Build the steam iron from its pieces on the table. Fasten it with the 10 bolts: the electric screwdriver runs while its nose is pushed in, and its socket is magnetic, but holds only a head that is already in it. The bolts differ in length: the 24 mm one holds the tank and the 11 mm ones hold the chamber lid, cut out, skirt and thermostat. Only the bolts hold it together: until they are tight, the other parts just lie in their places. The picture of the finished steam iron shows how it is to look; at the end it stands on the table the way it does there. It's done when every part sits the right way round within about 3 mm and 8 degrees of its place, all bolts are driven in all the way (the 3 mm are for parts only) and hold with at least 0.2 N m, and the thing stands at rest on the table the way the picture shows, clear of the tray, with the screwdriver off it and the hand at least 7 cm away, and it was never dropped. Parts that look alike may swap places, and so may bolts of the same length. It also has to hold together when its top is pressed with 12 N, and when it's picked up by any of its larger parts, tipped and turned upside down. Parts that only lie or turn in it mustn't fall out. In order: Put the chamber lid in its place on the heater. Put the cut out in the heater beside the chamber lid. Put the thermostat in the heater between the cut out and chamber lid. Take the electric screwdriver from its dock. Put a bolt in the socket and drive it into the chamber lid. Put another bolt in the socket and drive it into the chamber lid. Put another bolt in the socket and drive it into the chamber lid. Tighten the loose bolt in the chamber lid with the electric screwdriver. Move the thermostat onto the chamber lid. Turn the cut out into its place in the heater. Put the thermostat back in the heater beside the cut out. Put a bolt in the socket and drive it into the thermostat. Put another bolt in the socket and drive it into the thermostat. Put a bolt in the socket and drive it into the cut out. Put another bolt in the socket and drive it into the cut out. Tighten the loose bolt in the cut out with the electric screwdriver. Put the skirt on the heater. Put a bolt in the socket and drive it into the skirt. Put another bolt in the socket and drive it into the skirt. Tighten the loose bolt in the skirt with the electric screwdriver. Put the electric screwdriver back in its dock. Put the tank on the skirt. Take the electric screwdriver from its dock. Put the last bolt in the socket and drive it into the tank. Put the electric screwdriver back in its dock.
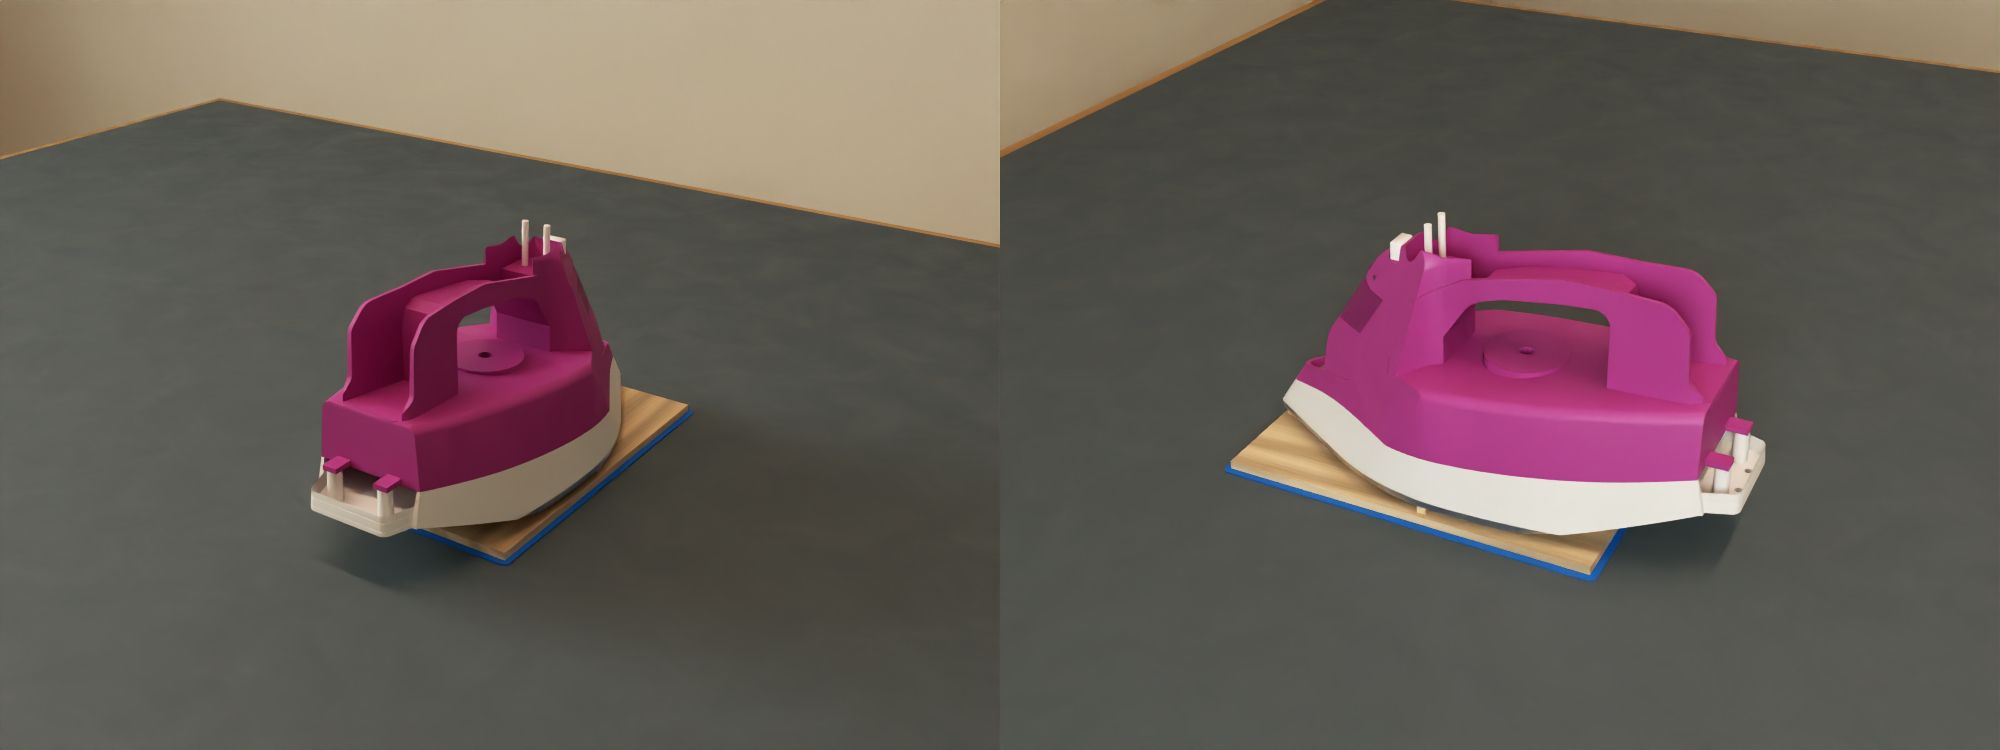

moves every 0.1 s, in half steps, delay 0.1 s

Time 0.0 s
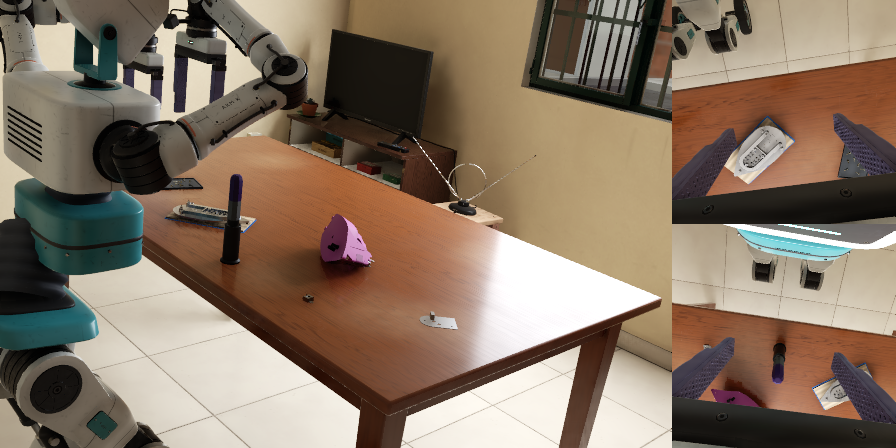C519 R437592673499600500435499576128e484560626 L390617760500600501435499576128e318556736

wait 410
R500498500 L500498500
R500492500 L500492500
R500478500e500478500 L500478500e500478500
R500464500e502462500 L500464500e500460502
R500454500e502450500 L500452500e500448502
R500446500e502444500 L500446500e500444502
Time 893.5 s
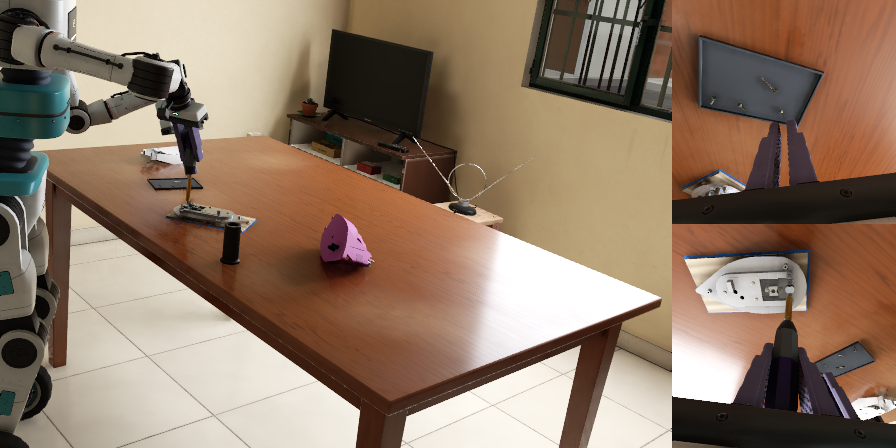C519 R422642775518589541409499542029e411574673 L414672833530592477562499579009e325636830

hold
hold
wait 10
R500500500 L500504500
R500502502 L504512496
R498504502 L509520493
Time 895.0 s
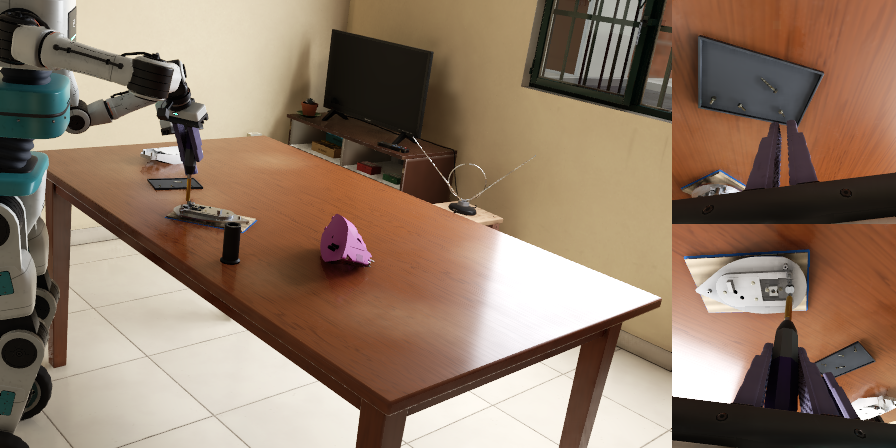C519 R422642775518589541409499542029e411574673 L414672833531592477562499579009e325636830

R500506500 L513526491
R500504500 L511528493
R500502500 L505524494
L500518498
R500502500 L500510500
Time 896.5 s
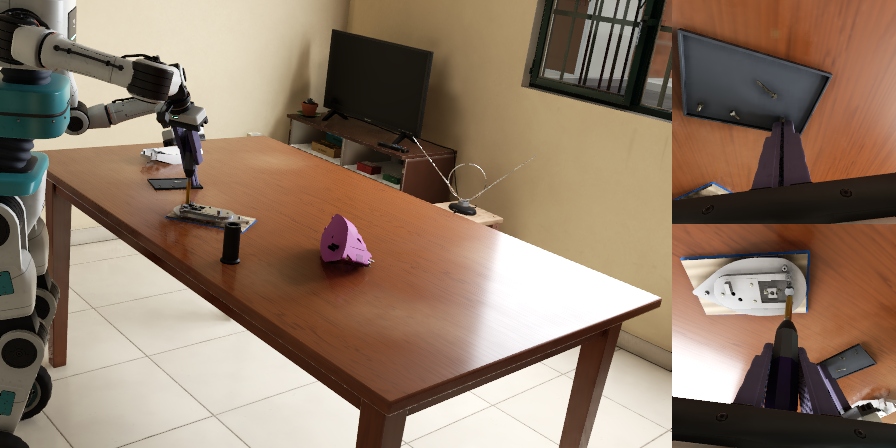C519 R422644776518589541409499542029e411575674 L416680831530592477562499579002e325637828

R500500502
hold
hold
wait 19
R500500500
hold
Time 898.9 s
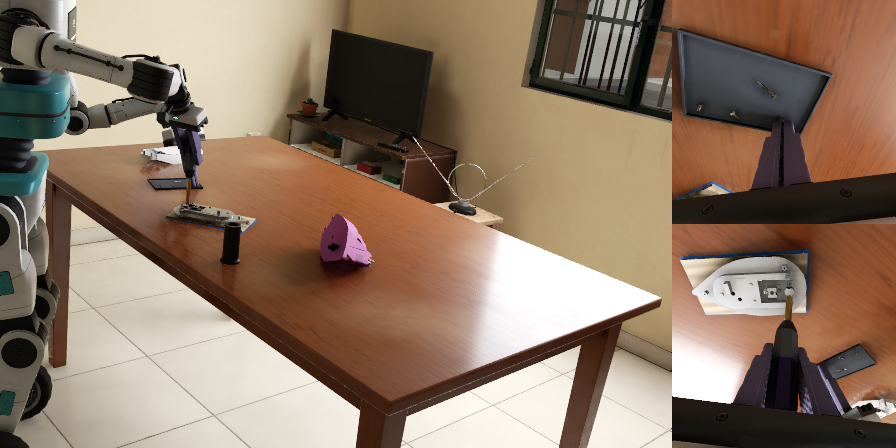C519 R422645776518589541409499542029e411576674 L416680831530592477562499579002e325637828

R500500500
R500502500
hold
R498504500
hold
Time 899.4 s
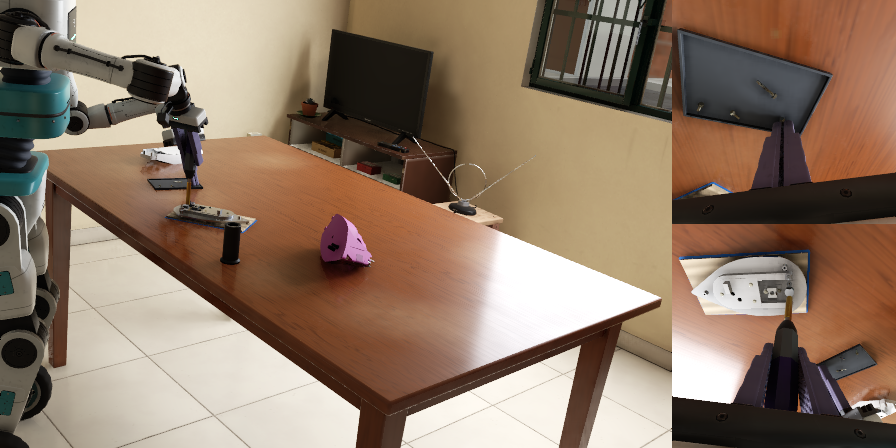C519 R422645776518589541409499542029e411576674 L416680831530592477562499579002e325637828

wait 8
R500502500
hold
R498500498
R498498498
R498500500
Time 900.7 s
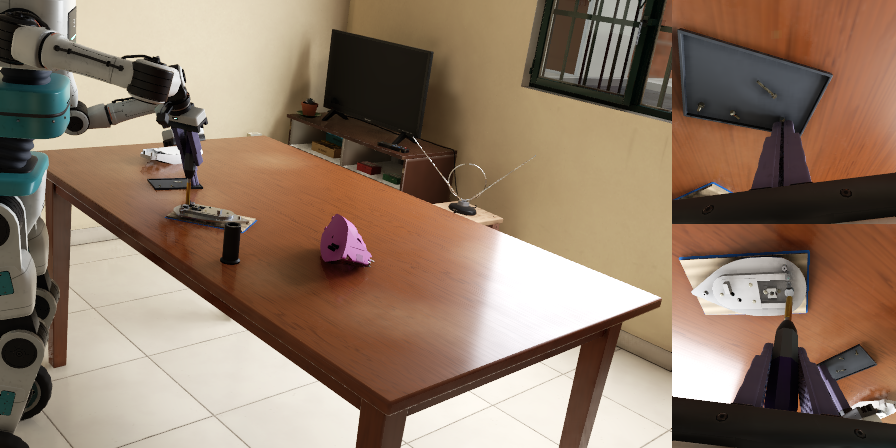C519 R422645776518589541409499542029e411576674 L416680831530592477562499579002e325637828

hold
R500502502
R500502500
hold
hold
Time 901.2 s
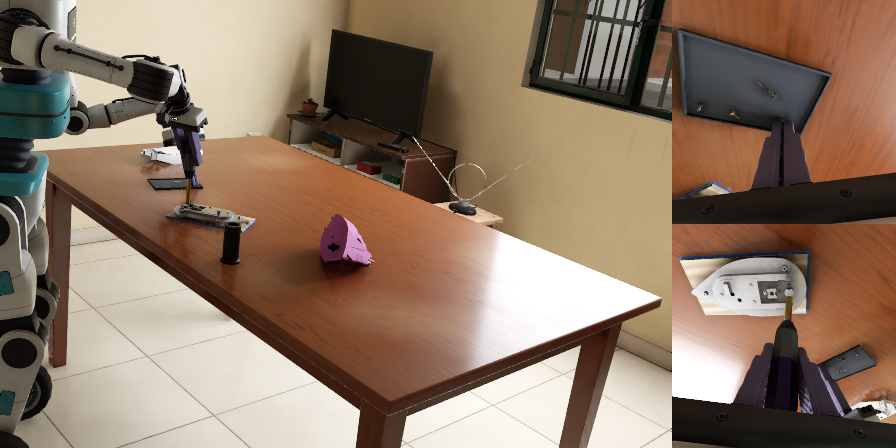C519 R422645776518589541409500542029e411576674 L416680831530592477562499579002e325637828

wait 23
R500504500
R498506498 L500494500
R498510496 L500484500
R498512496 L496474500494498499500
R498514496 L490468497486498497500
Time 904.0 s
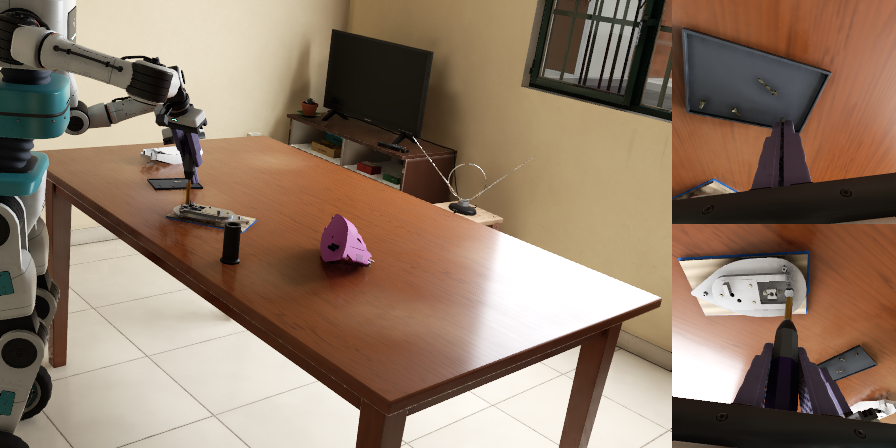C519 R422646776519589542409499542029e411576673 L416678831531592477561499579002e325636829

L476468496472498494500
L464470495457498490500e478506496
L452476494444500495500e473502510
L449480492438502501500e466490539
R498510498 L448480494439504507500e471478562
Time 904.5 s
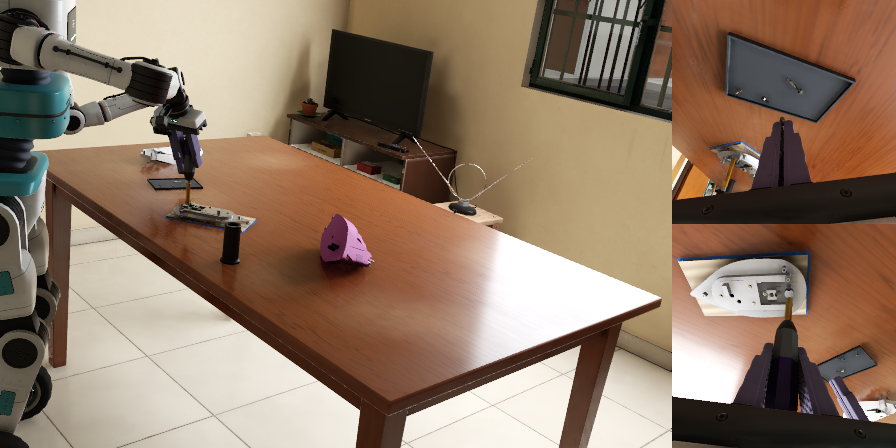C519 R422646775519589542409499542029e411577673 L407669830535576446561525575002e321637830

L452478494442506515500e482470567
L455478492447506528500e498464570
L457476490451508538500e512460567
R498512498 L461476489458508547500e523458560
L465478487465508553500e530460549
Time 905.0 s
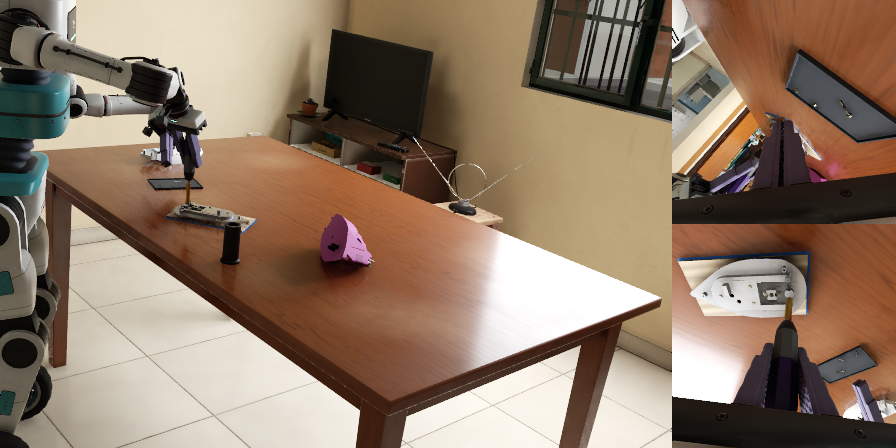C519 R422646775519589542409499542029e411577673 L394663828517546413551572548002e318629847

L473480484473504560500e531464541
L482480480479502562500e529466533
L488480479483500561500e528470526
L496482478487496559500e524472522
L502482476491494563500e523480514
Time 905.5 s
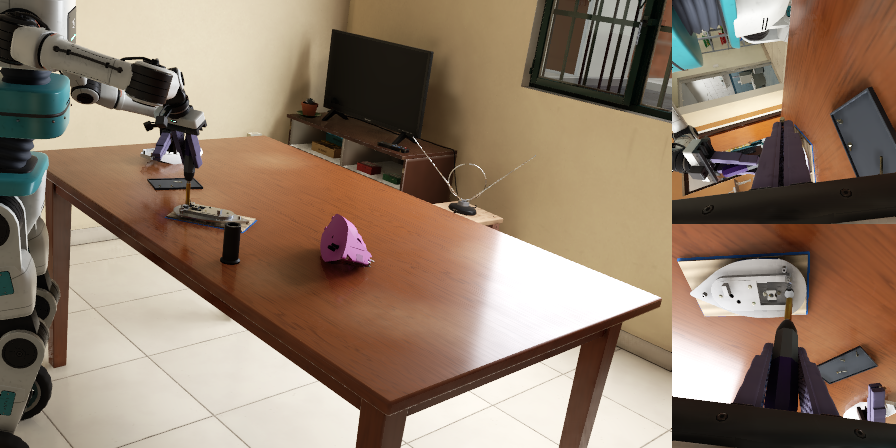C519 R422646776519589542409499542029e411577673 L388658823494528404502596528002e326619858

Re500498502 L508482475492492566500
R500508498 L512482473492490566500
R500504500 L515482471492488566500
R500500502 L517480471494486566500
R500496502 L519482471494484564500
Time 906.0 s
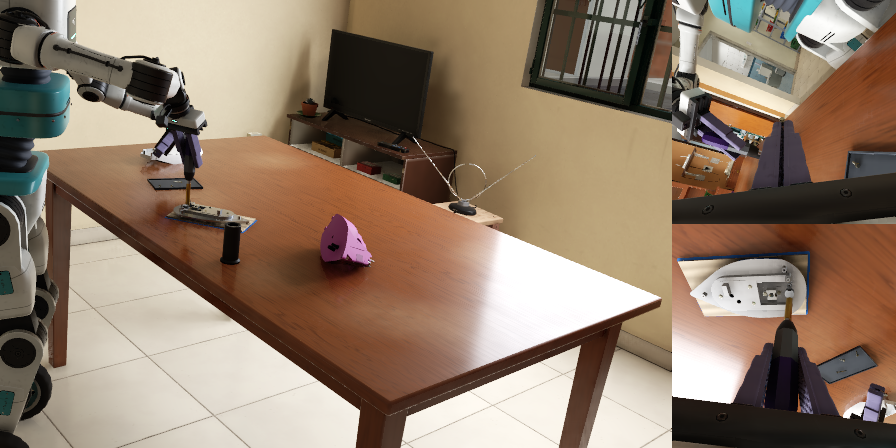C519 R422646776519589542409499542029e411576673 L391654816489516402443580519002e331617858

R500496502 L523482470492482564500
L527482468490482565500
L527482468488480565500
L527482470489480563500
L524484474489482555500
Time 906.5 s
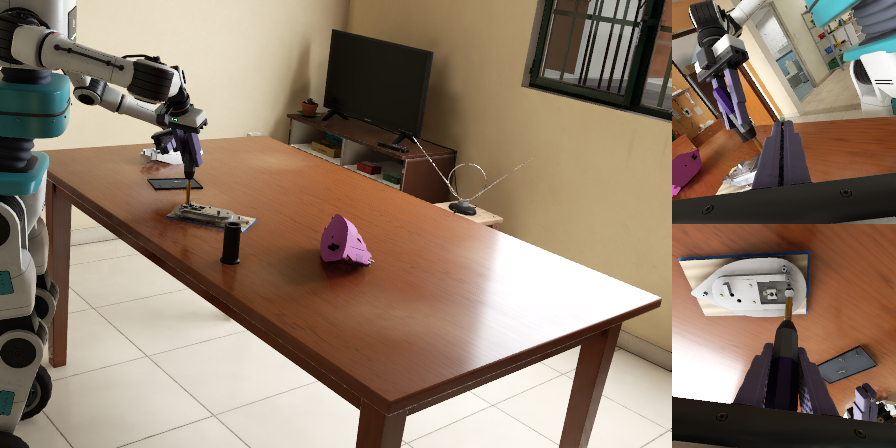C519 R422646776518589541409499542029e411576674 L397649807500505400406533502002e329619856

L522488478492484545500
L515490485493488532500
L509492491496492520500
L504498496497496510500
hold
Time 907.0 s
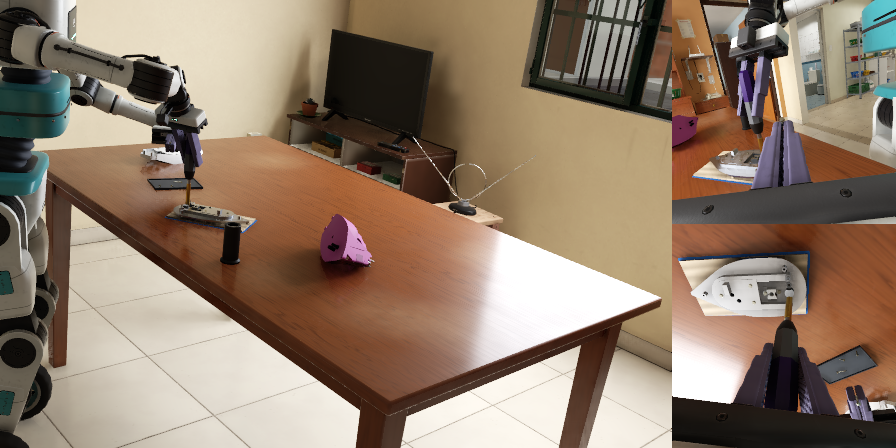C519 R422646776518589541409499542029e411576674 L401646802510500401401501490002e324620856

L500500500500500500500
hold
hold
hold
R500500500502500500500
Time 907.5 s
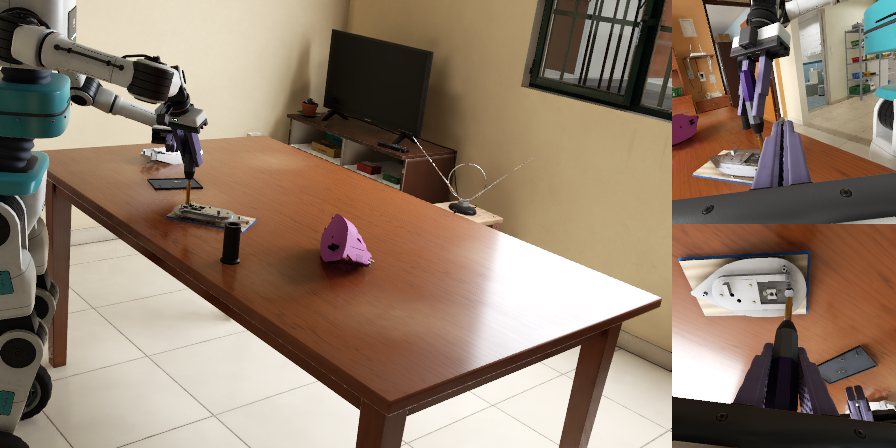C519 R422646776518589541409499542029e411576674 L401646802511500401401500489002e324620856

hold
hold
R500488500
R498472500
R498468500
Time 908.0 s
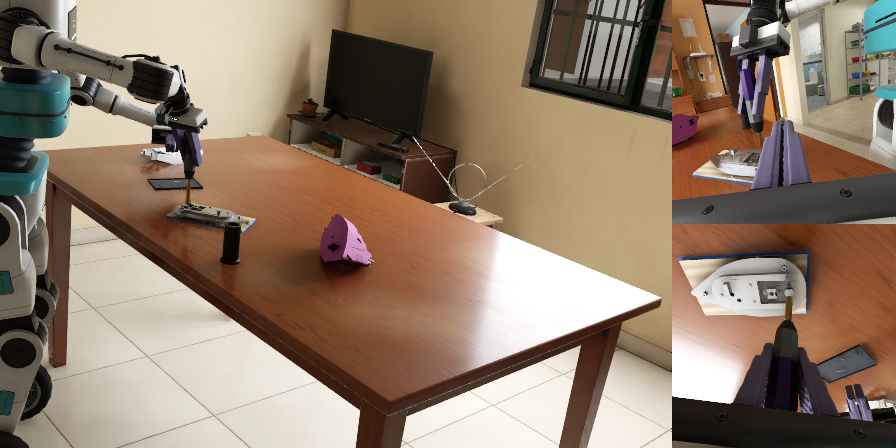C519 R422644776518589542409499542029e411576674 L401646803511500401401500489002e324620856

R498484500
hold
hold
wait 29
R500496500
R500490502
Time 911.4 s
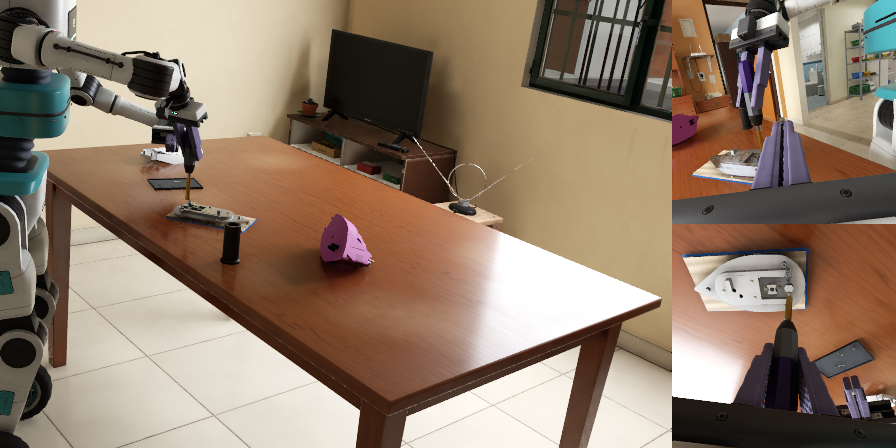C519 R422641776518589542409499542029e411574673 L401646802511500401401500489002e324620856

R495478508500498502500
R488462517
R481448529500498504500
R477440536499496506500
R474434544499496506500
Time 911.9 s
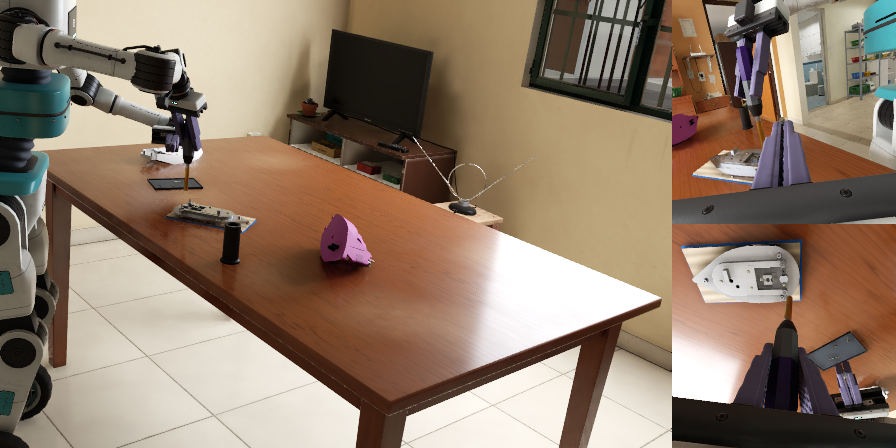C519 R419634779516589542409497541029e412570677 L401646802511500401401500489002e324620856

R472430548500498504500
R469430552500500504500
R472436550502502502500
R472442548502506500500
R470450550500512498500
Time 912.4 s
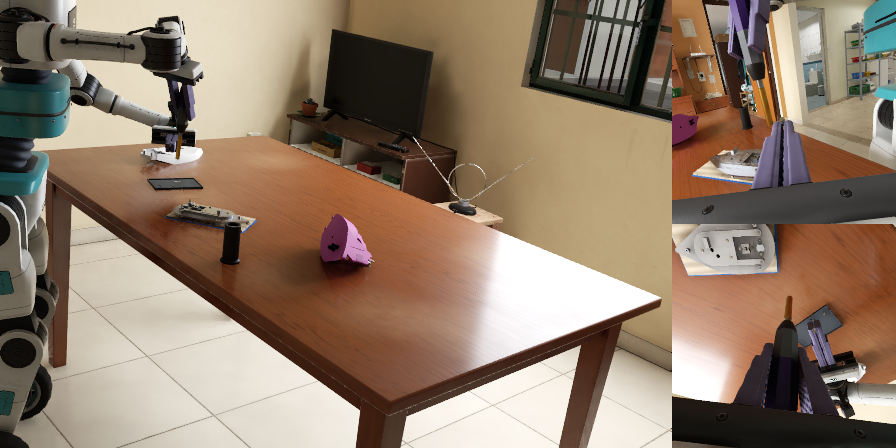C519 R412616792512590541408494540029e413561690 L401646802511500401401500489002e324620856

R468458549501518494500
R468466545501520492500
R475474536501518492500
R484482525501514494500
R491490515502508496500
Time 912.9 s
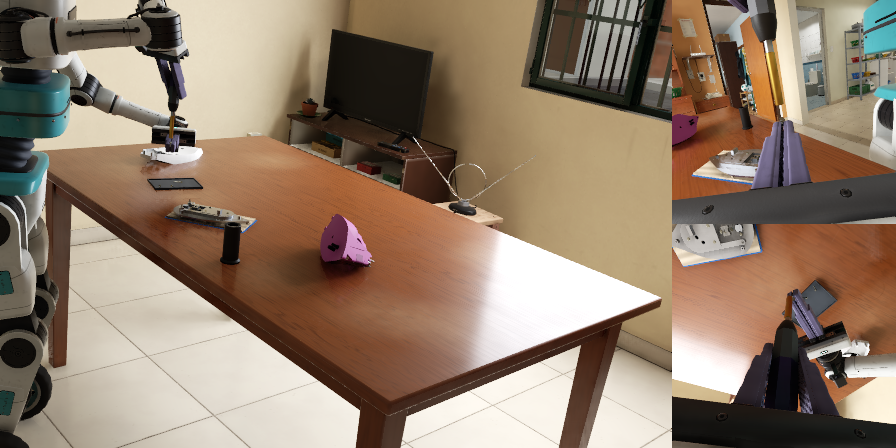C519 R404606805522590539415498553029e409552707 L401646802510500401401500490002e324620856

hold
R498498500500500500500
hold
hold
hold
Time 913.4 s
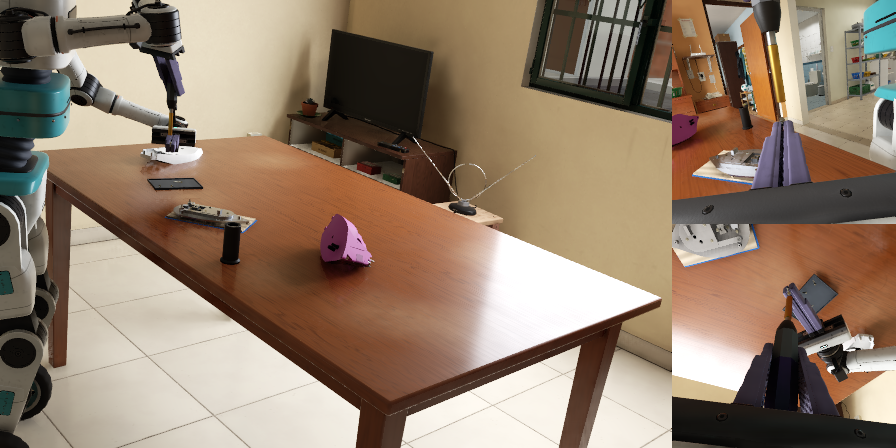C519 R402605807525589538417499556029e408550710 L401646802511500401401500489002e324620856

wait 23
L500496498500500500509
L498486496
L496480496
L496480498500500500509
L498484498500500500509
L500488498500500500509
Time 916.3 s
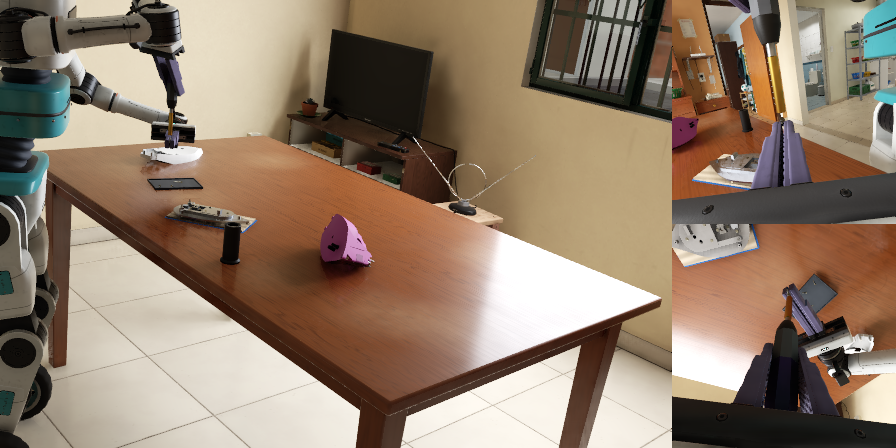C519 R402605807525589538417499556029e408550710 L401643802511500401401500489002e322620857

L500490500
L500492500500500500509
L500490500
L502488500498500500509
L502488500
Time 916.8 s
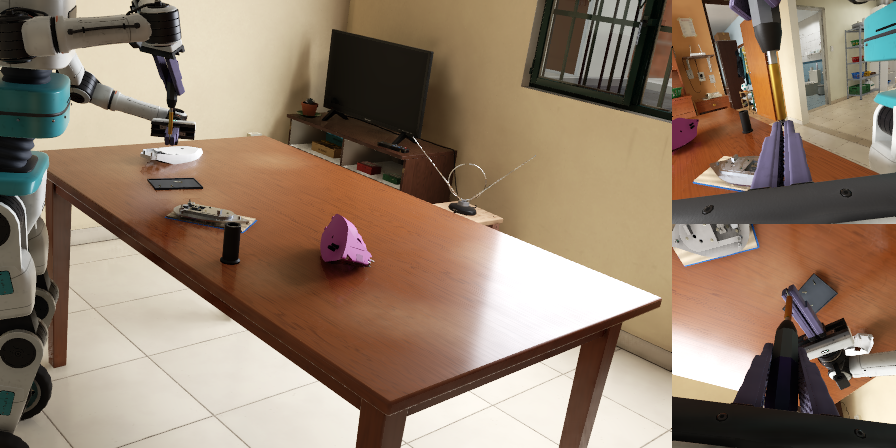C519 R402604807525589538417499556029e408550710 L401641801511501401401500489003e321619858

L500490502
L500490502
L500492502
L500494502
hold
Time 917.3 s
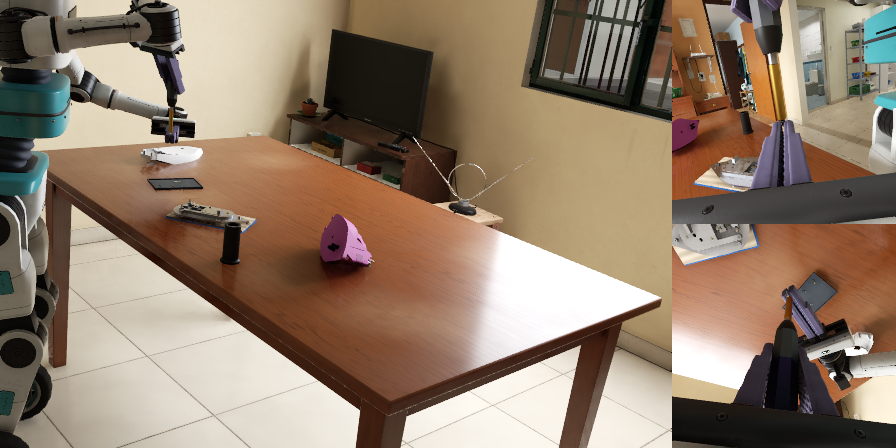C519 R402604807525589539417499556029e408550710 L401639802511501401401500489003e321619859

L500494502
L500496502
L500496502498500500509
hold
R498506500
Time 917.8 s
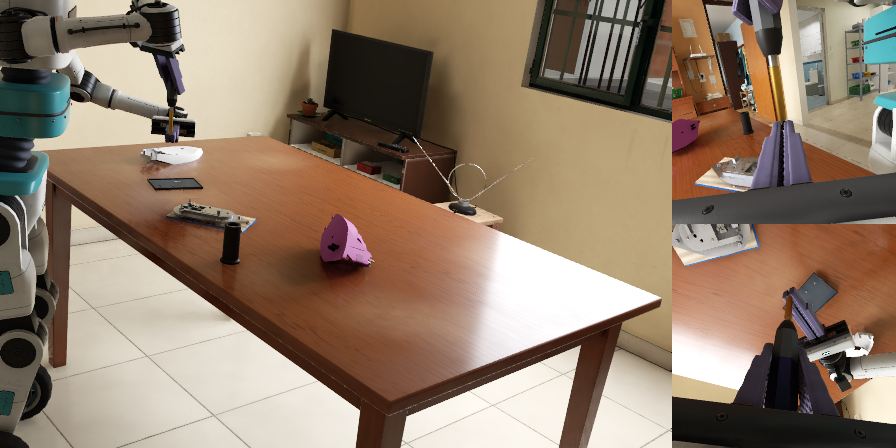C519 R403604807525589538417499556029e408550710 L401639802511501401401500489003e321618859

hold
hold
hold
hold
hold
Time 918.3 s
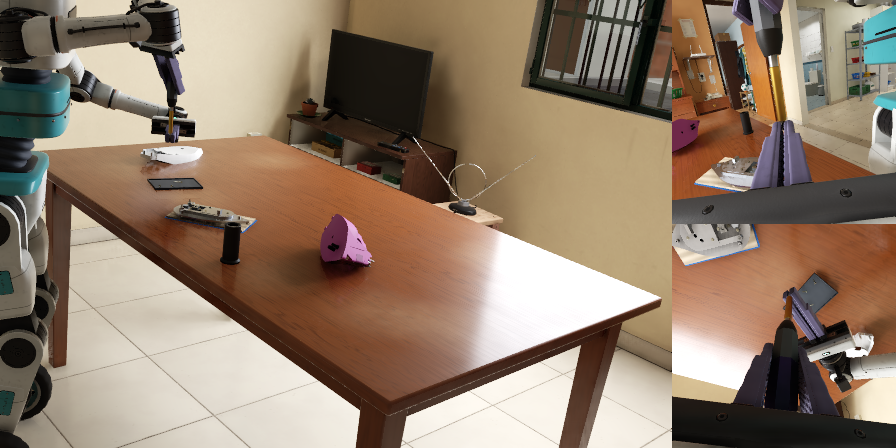C519 R402604807525589538417499556029e408550710 L401639802511501401401500489003e321618859

hold
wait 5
L500496500498500498490
hold
L500498500498500500500
L500496500
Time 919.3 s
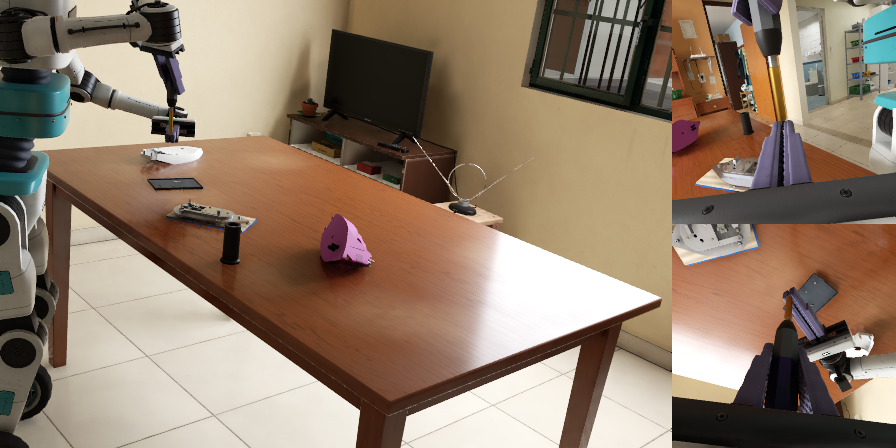C519 R402604807525589538417499556029e408550710 L401639802511501401401501489003e321618859

L500492502
L500490502
L500492502
L500492502
L502492502
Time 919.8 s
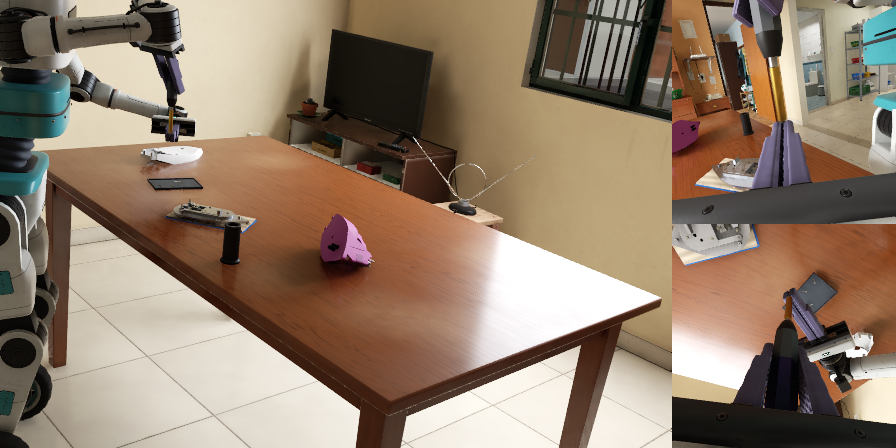C519 R402604807525589538417499556029e408550710 L400638803511501401401500489002e321618859

L500496502
L500496502
R500508498498502502500
hold
L500502500
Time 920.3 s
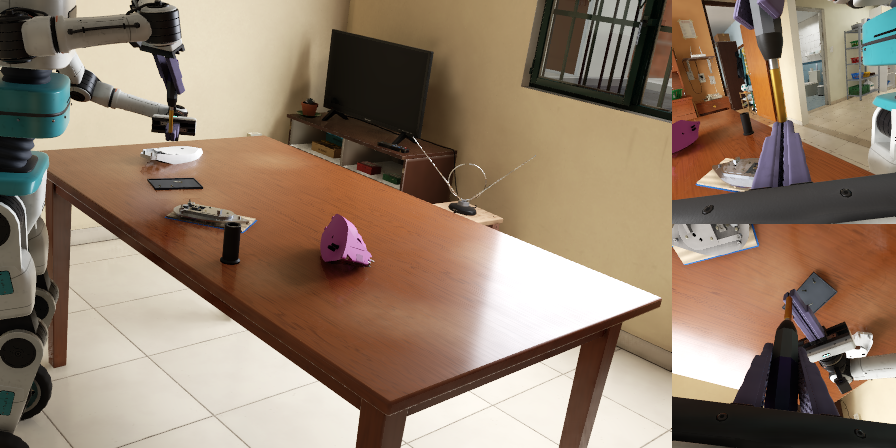C519 R403604807525589539417499556029e408550710 L400638803510501401401500490002e321618859

L498508496
R498506498 L498508496
hold
hold
hold
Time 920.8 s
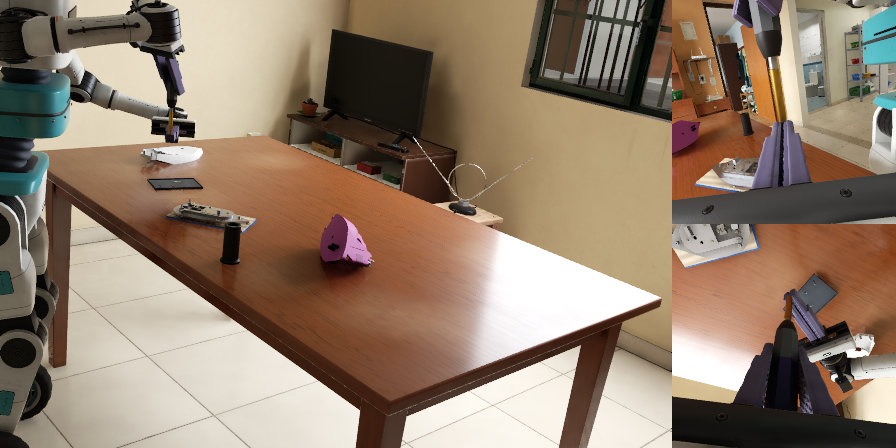C519 R402604807525589538418499557029e408550710 L400639803511500401401500489002e321619859

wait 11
L500500500500500500515
L500500500500500500509
hold
hold
hold
